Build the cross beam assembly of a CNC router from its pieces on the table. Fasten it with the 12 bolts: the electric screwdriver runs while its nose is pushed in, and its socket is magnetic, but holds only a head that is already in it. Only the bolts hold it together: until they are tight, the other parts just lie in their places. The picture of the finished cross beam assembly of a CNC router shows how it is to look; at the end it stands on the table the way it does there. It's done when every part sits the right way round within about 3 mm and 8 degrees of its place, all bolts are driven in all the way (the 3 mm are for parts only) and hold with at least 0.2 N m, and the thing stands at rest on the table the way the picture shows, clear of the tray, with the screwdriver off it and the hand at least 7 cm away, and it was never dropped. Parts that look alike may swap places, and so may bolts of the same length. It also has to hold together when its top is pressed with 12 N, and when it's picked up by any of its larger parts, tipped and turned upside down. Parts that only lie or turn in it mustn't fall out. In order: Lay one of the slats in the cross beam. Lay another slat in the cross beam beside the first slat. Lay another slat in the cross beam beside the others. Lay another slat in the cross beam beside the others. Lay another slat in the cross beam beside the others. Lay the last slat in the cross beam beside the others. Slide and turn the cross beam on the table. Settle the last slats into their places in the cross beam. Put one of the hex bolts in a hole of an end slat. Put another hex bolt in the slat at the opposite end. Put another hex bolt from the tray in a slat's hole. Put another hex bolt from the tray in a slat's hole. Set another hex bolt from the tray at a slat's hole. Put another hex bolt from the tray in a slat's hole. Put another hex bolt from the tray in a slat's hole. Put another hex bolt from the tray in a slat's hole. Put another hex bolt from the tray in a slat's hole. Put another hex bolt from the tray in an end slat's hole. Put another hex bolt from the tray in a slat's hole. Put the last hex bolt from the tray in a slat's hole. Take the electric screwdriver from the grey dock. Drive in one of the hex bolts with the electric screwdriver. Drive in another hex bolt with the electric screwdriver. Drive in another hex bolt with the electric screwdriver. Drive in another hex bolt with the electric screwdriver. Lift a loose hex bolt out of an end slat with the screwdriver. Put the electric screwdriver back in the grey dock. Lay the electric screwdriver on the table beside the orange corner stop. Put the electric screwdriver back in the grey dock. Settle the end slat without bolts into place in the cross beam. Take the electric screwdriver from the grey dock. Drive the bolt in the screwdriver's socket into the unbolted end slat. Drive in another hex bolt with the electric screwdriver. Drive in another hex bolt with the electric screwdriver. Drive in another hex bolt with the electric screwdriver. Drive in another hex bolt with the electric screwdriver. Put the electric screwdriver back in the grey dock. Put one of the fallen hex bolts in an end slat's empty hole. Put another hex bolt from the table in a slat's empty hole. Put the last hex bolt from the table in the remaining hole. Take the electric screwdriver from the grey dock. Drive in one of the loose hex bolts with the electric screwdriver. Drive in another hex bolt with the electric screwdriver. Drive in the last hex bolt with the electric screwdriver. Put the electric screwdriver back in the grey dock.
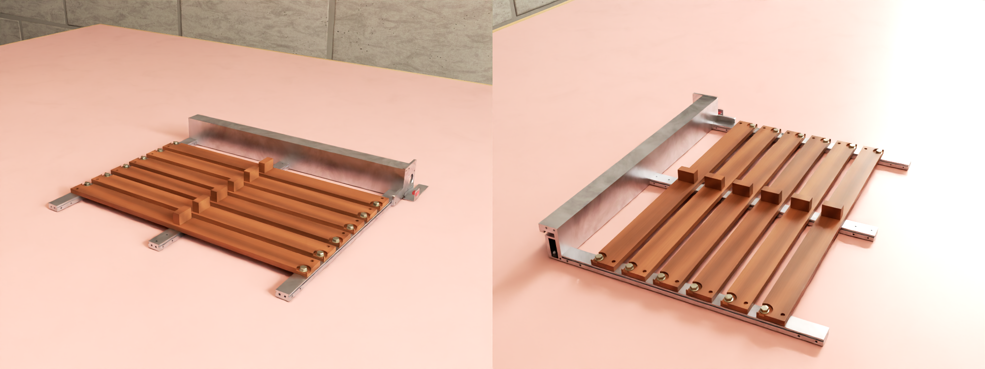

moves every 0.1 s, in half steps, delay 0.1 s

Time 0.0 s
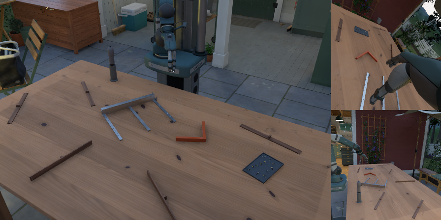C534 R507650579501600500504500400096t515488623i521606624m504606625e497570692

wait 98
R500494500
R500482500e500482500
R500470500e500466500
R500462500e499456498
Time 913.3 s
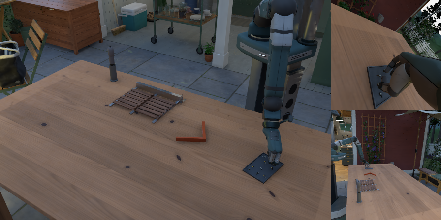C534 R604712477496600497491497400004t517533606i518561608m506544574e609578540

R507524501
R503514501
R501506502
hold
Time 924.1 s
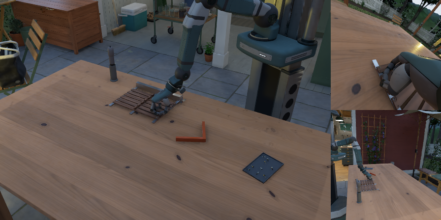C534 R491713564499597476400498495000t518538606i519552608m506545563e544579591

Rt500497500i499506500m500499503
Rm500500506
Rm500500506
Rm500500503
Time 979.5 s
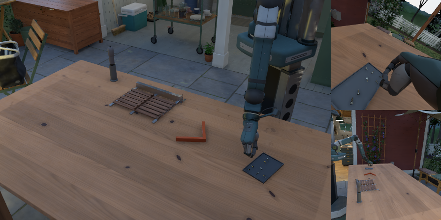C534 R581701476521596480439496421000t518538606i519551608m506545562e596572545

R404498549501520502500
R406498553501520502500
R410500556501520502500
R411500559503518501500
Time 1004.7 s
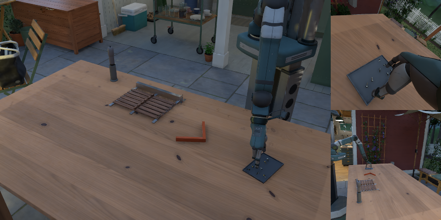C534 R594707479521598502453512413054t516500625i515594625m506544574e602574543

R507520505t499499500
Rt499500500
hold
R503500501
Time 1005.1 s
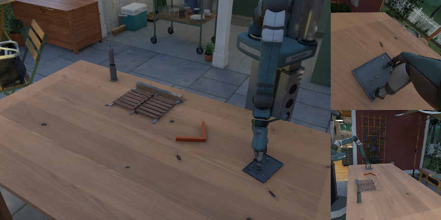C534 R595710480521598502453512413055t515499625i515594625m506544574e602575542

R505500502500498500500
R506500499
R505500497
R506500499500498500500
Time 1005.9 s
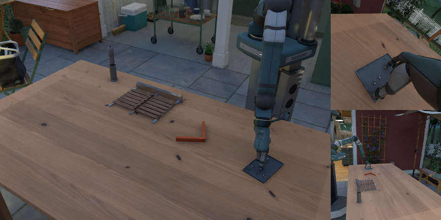C534 R597710479521598503455512412055t515499625i515594625m506544574e604576542

R505500502
R505500502
R505498502
R505498502
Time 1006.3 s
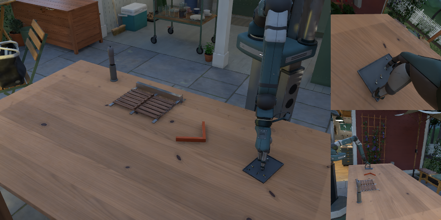C534 R599710479521598503455512411055t515499625i515594625m506544574e604575541

R505500502500498500500
R505500502
R505498502
R503494501
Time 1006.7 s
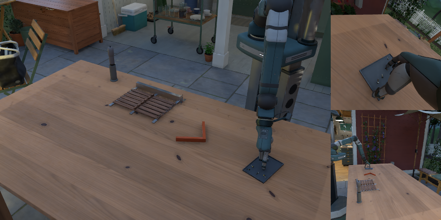C534 R600710480521598503456512411055t515499625i515594625m506544574e605575541

R500488500
R497484499
R495484498498498501500t500504499i500494497
R486490494495492507500t501509495i500487487
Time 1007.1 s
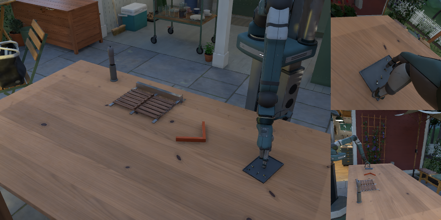C534 R600707480521598503456512411054t515499625i516594625m506544574e605573542

R478496489491486514500t500512487i500486483
R475502488490484515500t501512484i501490487
R478506489491484516500t500510487i501490494
R482510492493488513500t501512493i501490498
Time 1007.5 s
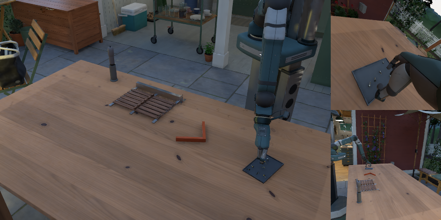C534 R595706477511599498465502406031t516514611i516577608m506544574e604573542

R486514491495494507500i502488500
R493510495497498504500t501511499i501490500
R497504499i501495500
Ri500497500
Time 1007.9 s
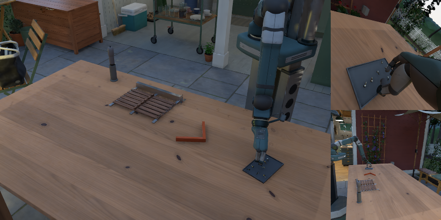C534 R592709476506600496469498405012t517527606i518563608m506544574e602576541

Rt500500501i500499499
Rt500496499i501495498m500500499
Rt500500499i501494498m501500497
Rt500502498i501494498
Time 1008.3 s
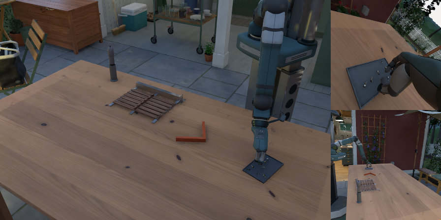C534 R592709476506600496469498405009t517528606i519560607m506544574e602577541

Rt500504499m500500497
Rt500503499m500500497
Rt500498501i499505502m500499500
Rt500501501m500500502
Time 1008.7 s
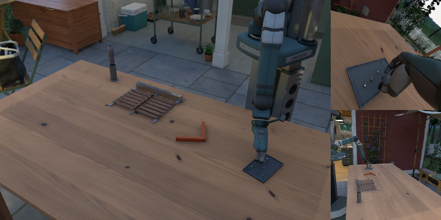C534 R592709476506600496469498405003t517532605i519556605m506544570e602577541

hold
Rt500502501m500500502
Rm500500502
Rm500500502
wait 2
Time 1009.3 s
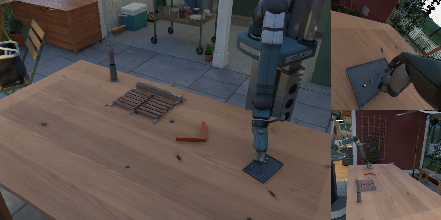C534 R592709476506600496469498405005t517532607i518561607m506543574e602577541

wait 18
R500500500
R502508492498498501500t500501500
R507518483
R507524480498496501500
R507528483i500499500
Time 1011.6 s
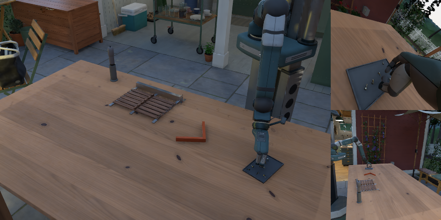C534 R593711473506600495470497405004t517533607i518561607m506543574e603579540

R506524490
R503518496
R500510500
hold
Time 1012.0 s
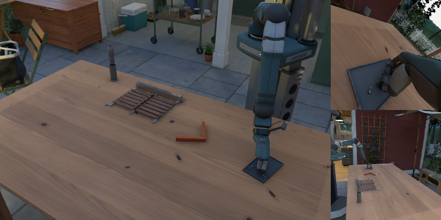C534 R594716471506600495471497404003t517534606i518560608m506543574e603584539

Rt500503500i500496500
Rt500504500
Ri500495500
Ri500495500
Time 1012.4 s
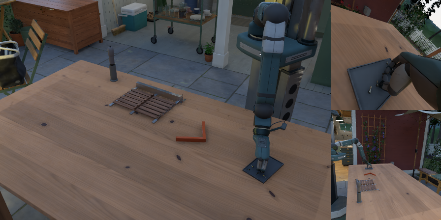C534 R594716471506600495471497404000t518537606i519557608m506543574e603585539

Ri501495500
Rt500501500i501496500
Rt500502500
Rt500503500
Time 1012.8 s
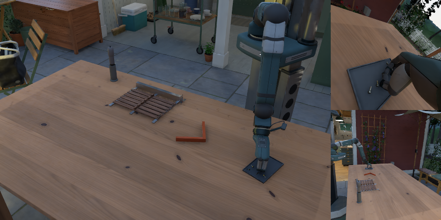C534 R594716471506600495471497404000t518538606i520552608m506543574e603585539

Rt500500499
Rt500502498i500497498m500500498
Rt501504498i501495497m500500497
Rm500500497
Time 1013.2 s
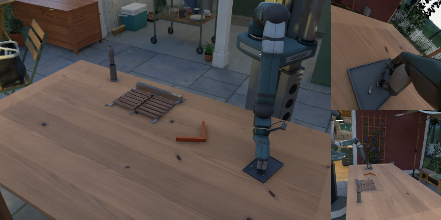C534 R594716471506600495471497404000t517538605i519552607m506543573e603585539

Rt501505498m500500497
Ri500495497m500500497
Rm500500497
Rt500502499i500497498m500500497
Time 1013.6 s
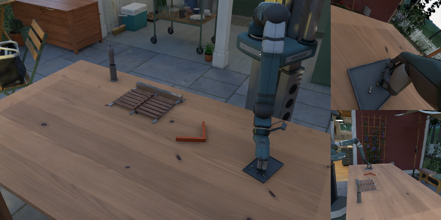C534 R594716471506600495471497404000t518539605i520552607m507544569e603585539

Rm500500497
hold
Rm500501500
R500500500
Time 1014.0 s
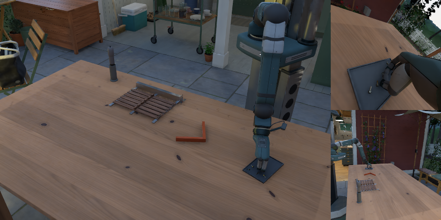C534 R594716471506600495471497404000t518539605i519552607m507544566e603585539

R500498500m500500501
R500494500
R498490501
R498488501i500496498
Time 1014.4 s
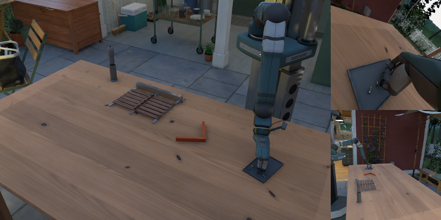C534 R594715471506600495471497404000t518539605i519552607m507544567e603584539

R498486501t500503499m500500499
R500486500t500504498i501495497m500501498
R500490500t500505498i501495497m500501498
Rm500501498
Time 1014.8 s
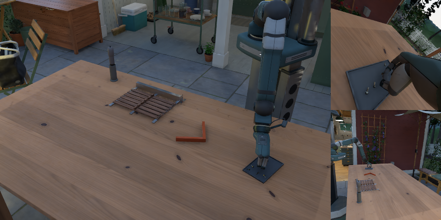C534 R594712471506600495471496404000t518539606i519551607m507544565e603582539

Rm500500498
hold
Rm500500499
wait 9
R501488502
R499468503
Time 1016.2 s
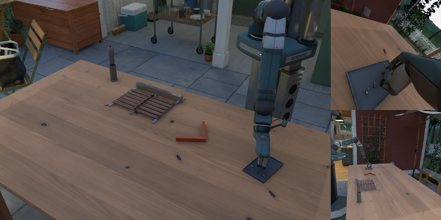C534 R594712472506600495471497404000t518539606i519551608m507545563e603581540

R481452503499504498500i501494497
R456446503499510498500
R431460507499516498500
R410482514499520498500
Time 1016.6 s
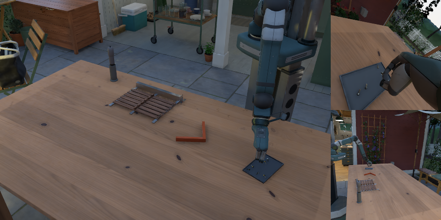C534 R590703472506600494468496405000t518539606i519551608m507545563e602574543

R400496517499520498500i501495496
R397500519499522498500
R397500524499522498500
R398500530499522498500
